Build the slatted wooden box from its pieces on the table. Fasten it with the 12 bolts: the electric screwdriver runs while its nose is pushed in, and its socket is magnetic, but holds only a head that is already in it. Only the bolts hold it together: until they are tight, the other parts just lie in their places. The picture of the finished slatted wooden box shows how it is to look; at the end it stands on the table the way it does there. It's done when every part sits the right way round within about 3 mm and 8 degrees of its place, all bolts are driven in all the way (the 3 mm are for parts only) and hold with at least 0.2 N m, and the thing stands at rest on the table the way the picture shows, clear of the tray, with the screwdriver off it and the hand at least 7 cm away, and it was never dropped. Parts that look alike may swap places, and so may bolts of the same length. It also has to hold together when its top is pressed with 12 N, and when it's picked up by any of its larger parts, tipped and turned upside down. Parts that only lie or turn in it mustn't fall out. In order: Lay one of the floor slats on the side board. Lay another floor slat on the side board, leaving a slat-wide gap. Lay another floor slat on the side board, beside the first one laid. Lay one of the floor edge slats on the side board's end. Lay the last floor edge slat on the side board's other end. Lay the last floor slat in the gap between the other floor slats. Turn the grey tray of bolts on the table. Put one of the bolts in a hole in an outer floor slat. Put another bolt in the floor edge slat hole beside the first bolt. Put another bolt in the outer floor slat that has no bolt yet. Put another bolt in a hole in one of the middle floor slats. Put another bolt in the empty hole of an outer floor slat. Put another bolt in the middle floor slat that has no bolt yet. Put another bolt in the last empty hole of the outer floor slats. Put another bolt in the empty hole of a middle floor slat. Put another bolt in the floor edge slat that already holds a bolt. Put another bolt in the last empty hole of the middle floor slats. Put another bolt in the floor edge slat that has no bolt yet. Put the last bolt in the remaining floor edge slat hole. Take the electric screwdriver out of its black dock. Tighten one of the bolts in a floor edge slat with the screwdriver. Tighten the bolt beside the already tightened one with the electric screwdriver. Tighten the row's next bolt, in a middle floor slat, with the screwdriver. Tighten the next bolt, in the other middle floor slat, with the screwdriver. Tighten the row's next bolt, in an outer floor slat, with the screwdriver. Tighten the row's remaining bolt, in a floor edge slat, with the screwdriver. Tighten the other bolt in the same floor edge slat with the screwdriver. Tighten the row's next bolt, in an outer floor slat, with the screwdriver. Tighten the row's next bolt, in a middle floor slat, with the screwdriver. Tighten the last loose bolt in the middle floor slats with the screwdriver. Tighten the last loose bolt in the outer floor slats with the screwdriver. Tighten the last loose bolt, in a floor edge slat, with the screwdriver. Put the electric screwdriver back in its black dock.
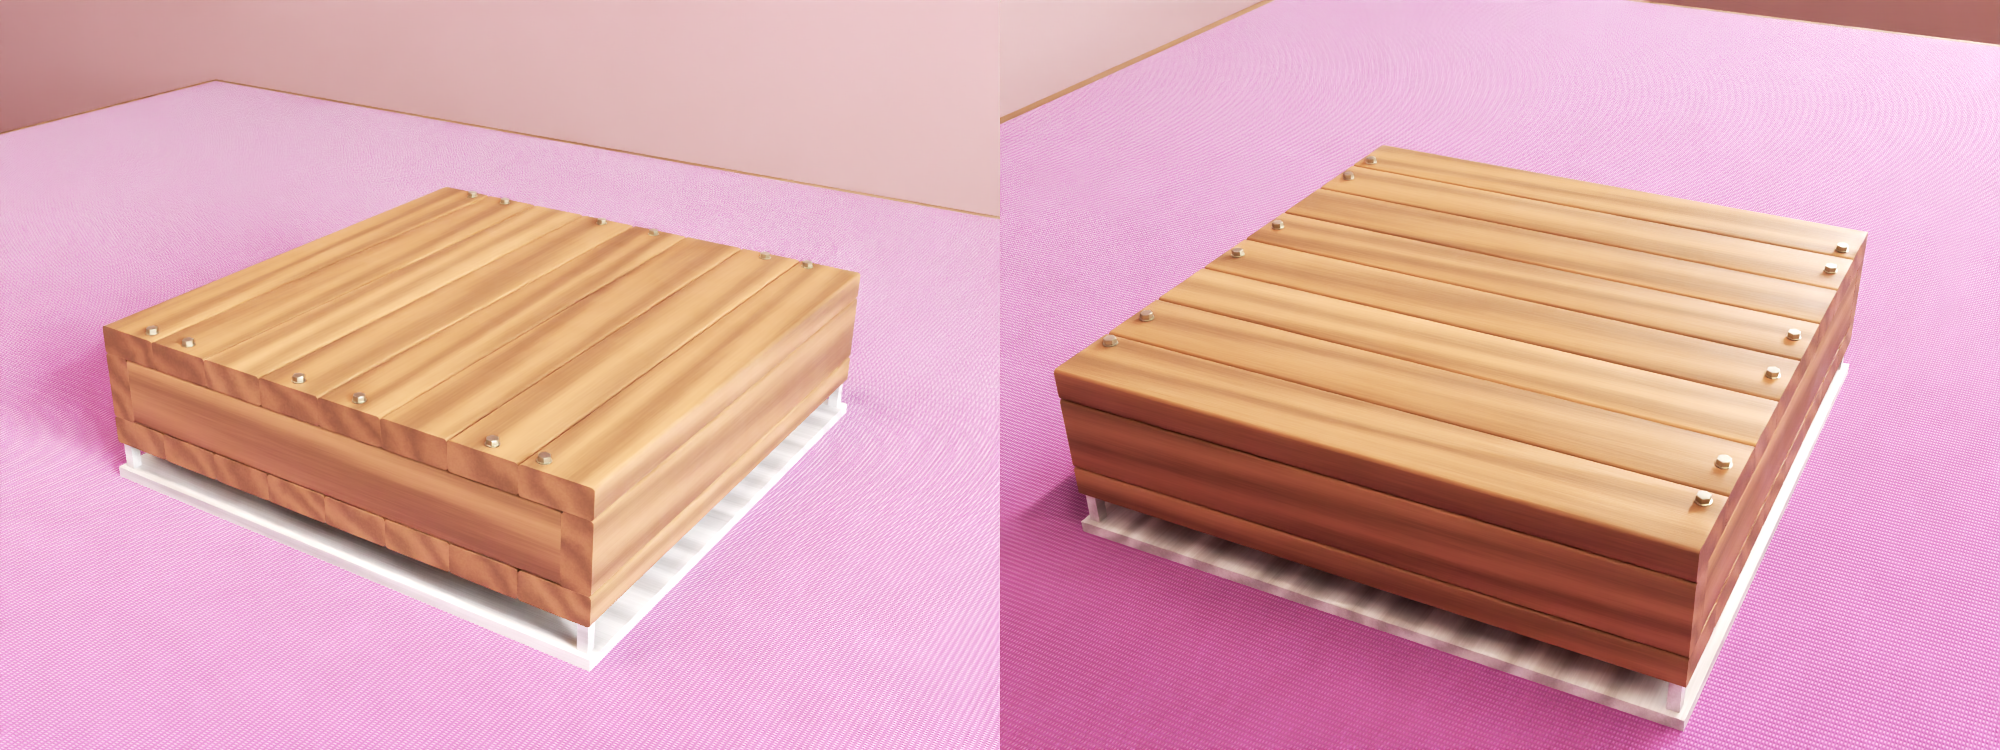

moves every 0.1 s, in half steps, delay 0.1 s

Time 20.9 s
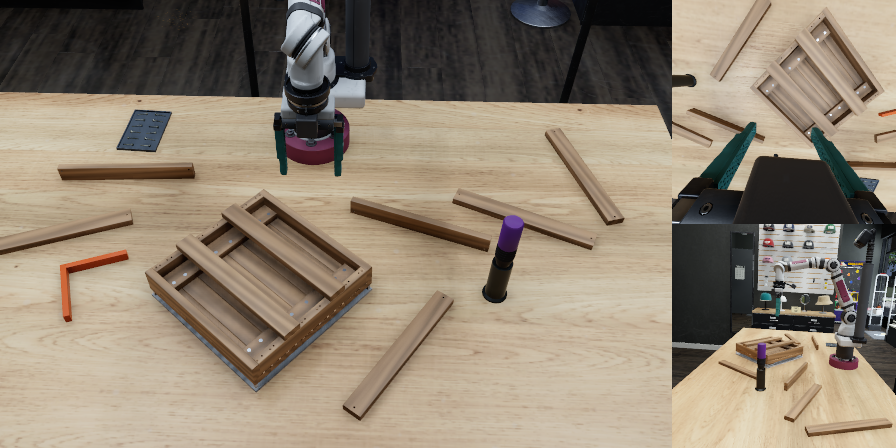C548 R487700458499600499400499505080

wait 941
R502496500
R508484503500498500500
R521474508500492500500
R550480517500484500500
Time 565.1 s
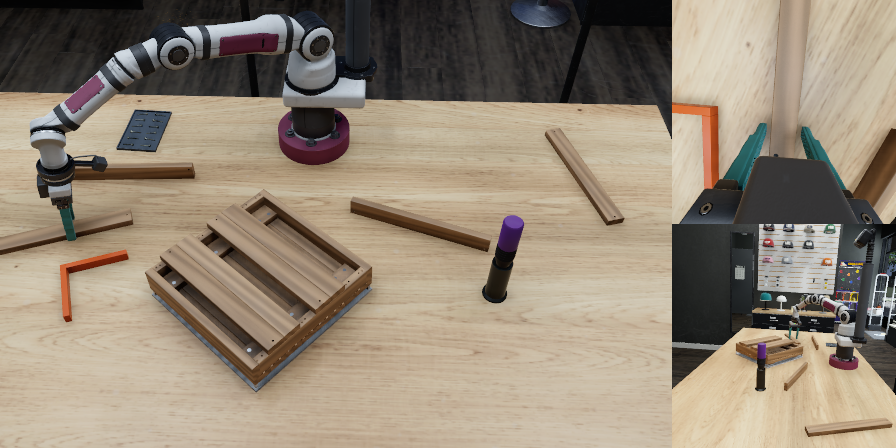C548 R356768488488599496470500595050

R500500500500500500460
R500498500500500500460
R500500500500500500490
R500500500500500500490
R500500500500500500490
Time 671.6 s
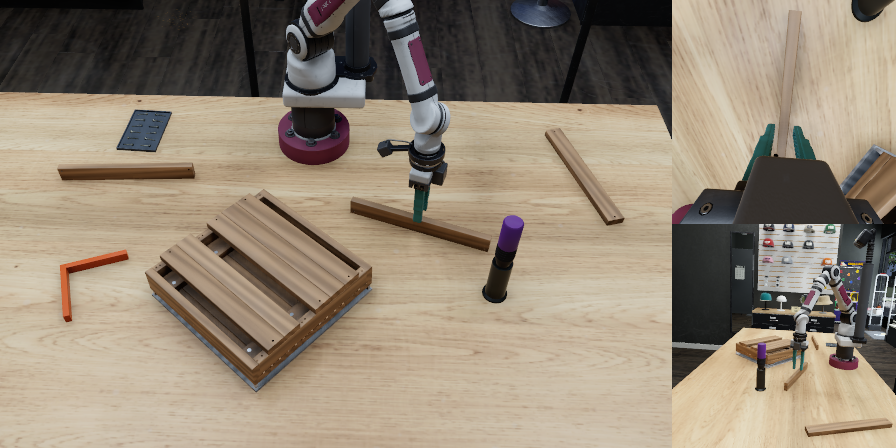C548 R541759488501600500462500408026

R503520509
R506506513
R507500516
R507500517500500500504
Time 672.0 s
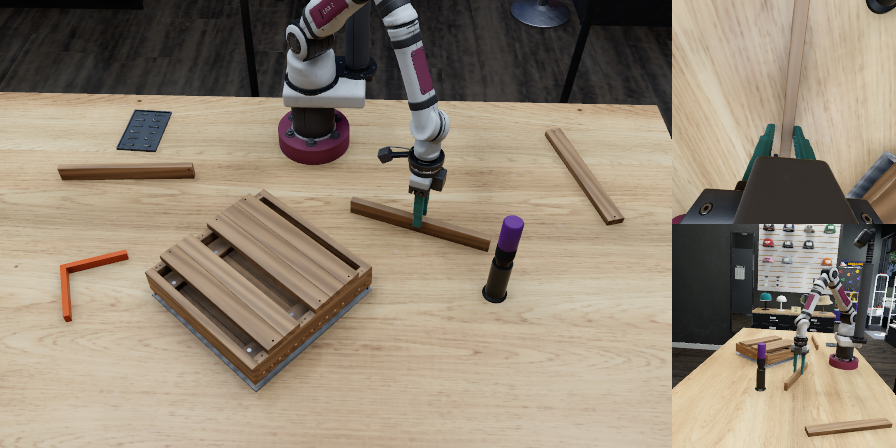C548 R541764489501600500462500408026

R504504513
R503506507500500500511
R504508503
R502508502500500500519
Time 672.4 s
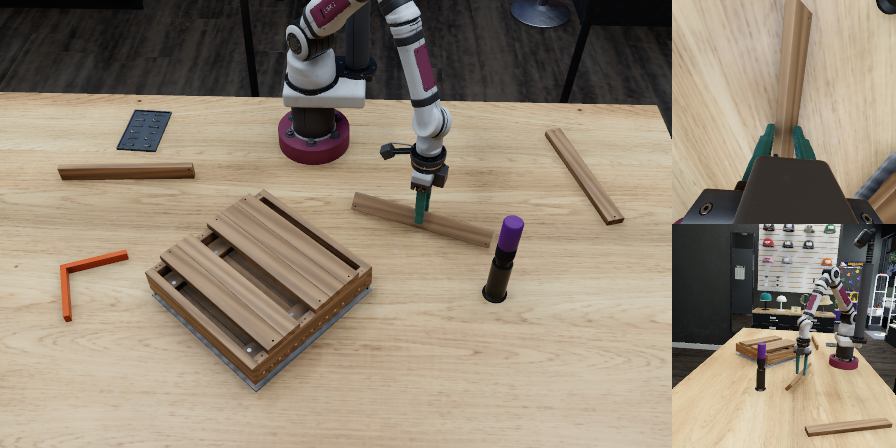C548 R543764492501600499462500408026

R500508502
R500510502500500500527
R502508502
R502504502
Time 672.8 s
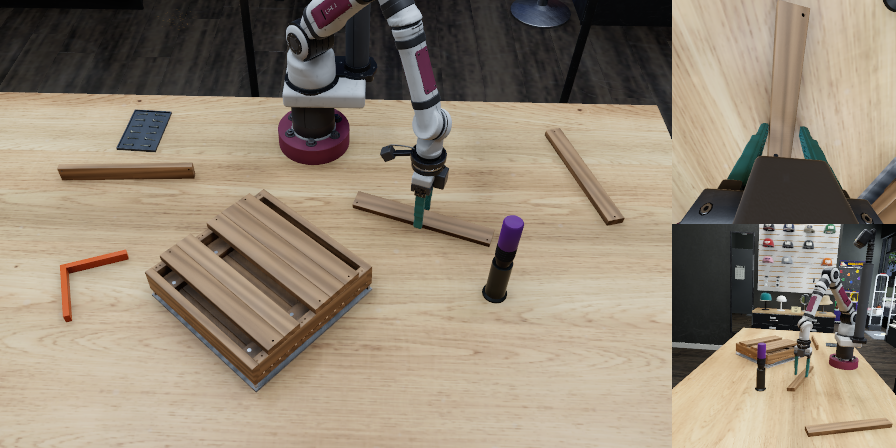C548 R543766493501600500462500408052

hold
hold
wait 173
R502502500
R508504499
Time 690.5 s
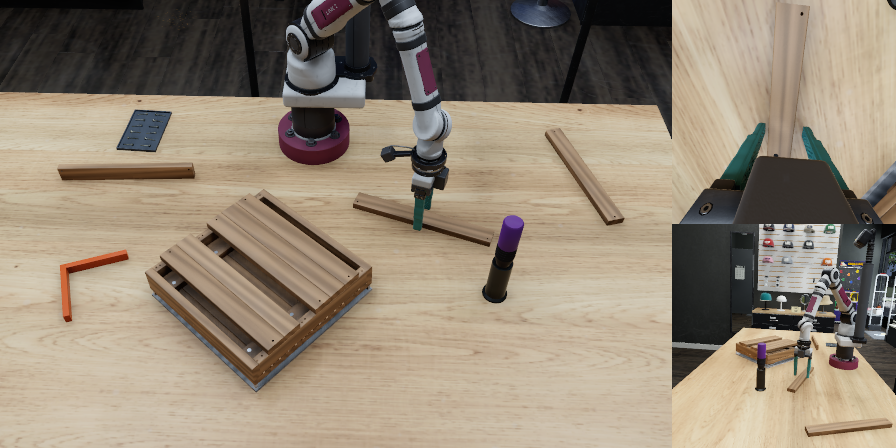C548 R543767493501600499462500408054

R510504500
R510502500
R508502501
hold
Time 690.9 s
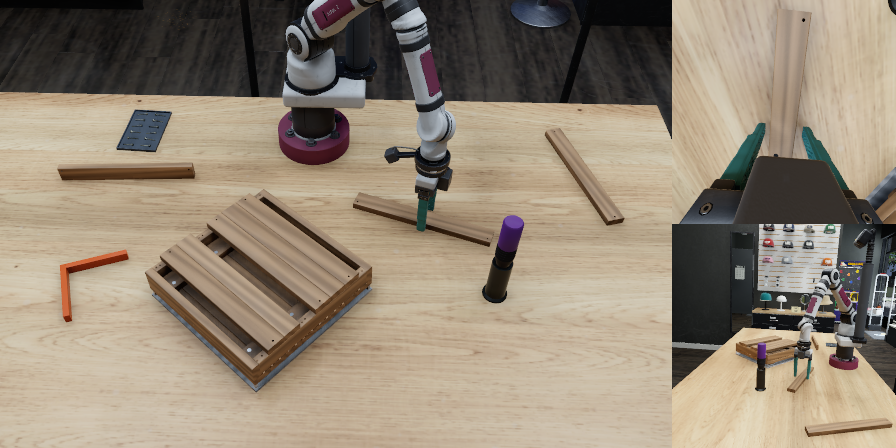C548 R545767493501600499462500408054

R502500500
R500500500500500500460
R500500500500500500460
R500500500500500500460
R500500500500500500460
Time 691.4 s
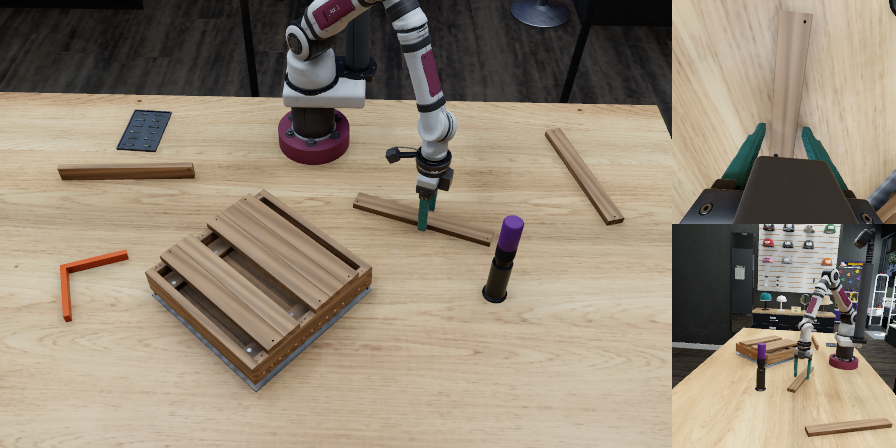C548 R545768493501600499462500408046

R500500500500500500490
R500500500500500500490
R500500500500500500490
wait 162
R500496500
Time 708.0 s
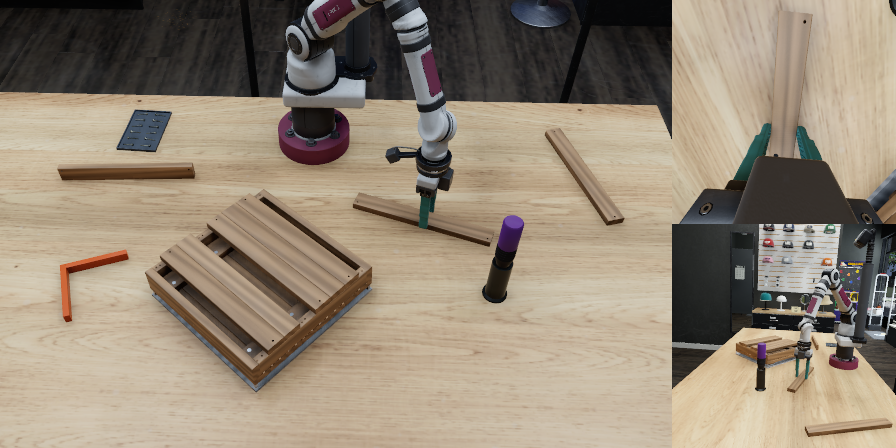C548 R545768493501600499462500408037

R500484500
R496468499
R481448493502504500500
R462438487502508500500
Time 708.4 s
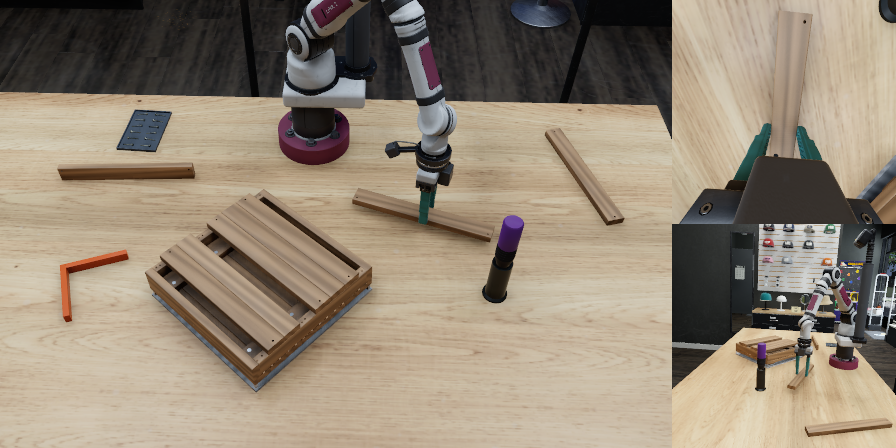C548 R545763493501600499461500408037

R441438479500510502500
R426444473500512502500
R418452469500514502500
R414458471500516502500
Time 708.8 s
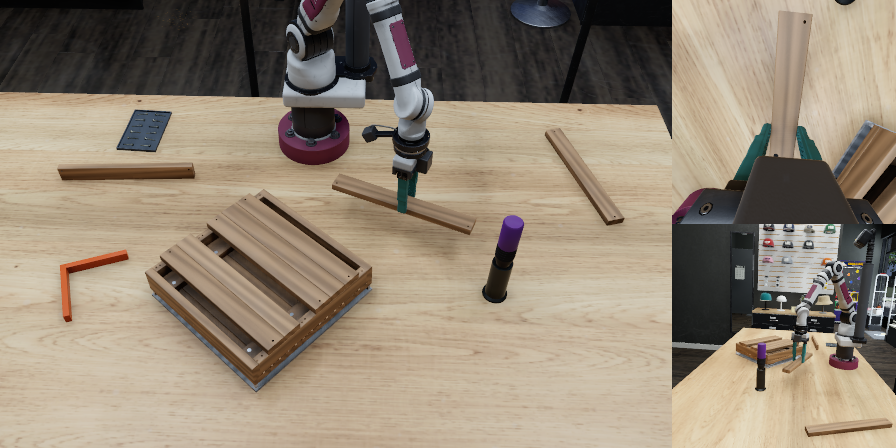C548 R531750488502600500454500411037

R412462470500516502500
R410466468500516502500
R408470468499516504500
R408474470499516504500
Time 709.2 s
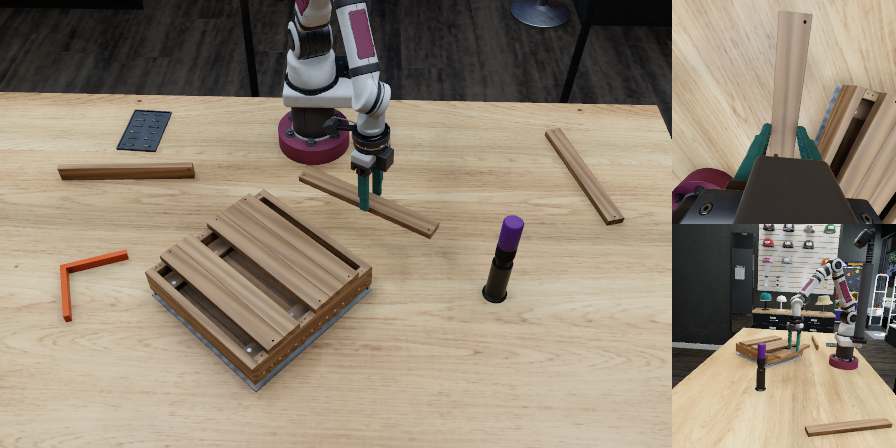C548 R512742481502600499444501417037

R406480469499516504500
R406488467500516502500
R414502469500516502500
R430514473499514504500
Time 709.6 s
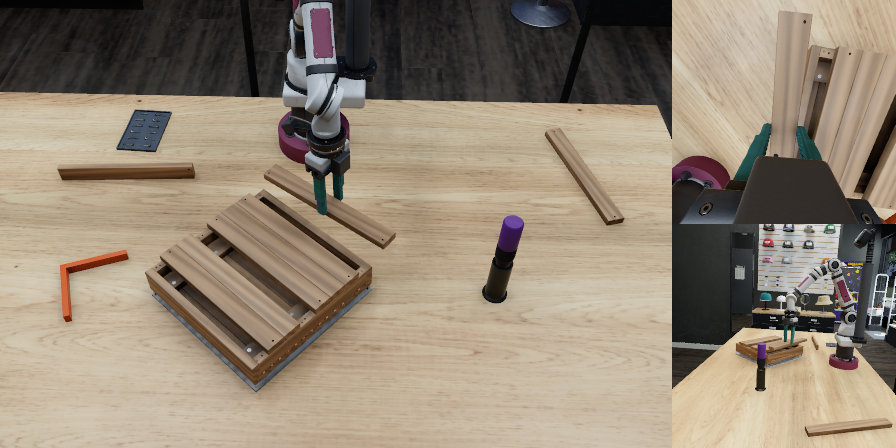C548 R492738475502600499434501424037

R454522482
R477522490
R492514497498502502500
hold
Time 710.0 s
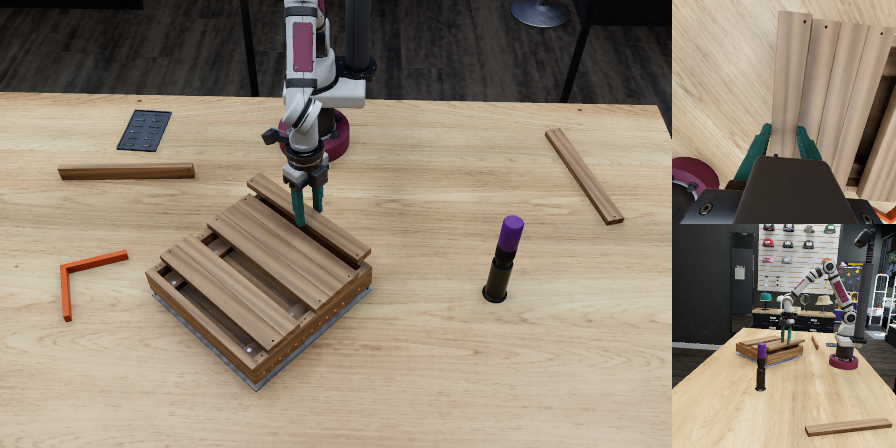C548 R484743472501600499431500428037

R498500500500500500500
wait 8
R500498500
hold
hold
